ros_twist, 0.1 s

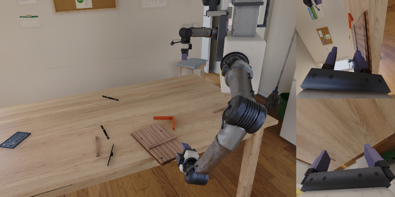R 330 -401 291, 0 0 -100, 0 -100 0, 94. L 254 439 80, 41 -91 -7, 31 20 -93, 45. Base. Camera 176 1302 763, 23 -87 -43, -97 -24 -4

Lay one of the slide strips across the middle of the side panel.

right_twist: {linear: {x: 0.000, y: 0.000, z: 0.000}, angular: {x: 0.00, y: 0.00, z: 0.00}}
right_gripper: {position: 0.094}
left_twist: {linear: {x: 0.032, y: -0.026, z: 0.000}, angular: {x: 0.33, y: -0.30, z: -0.52}}
left_gripper: {position: 0.045}
cmd_vel: {linear: {x: 0.000, y: 0.000}, angular: {z: 0.00}}
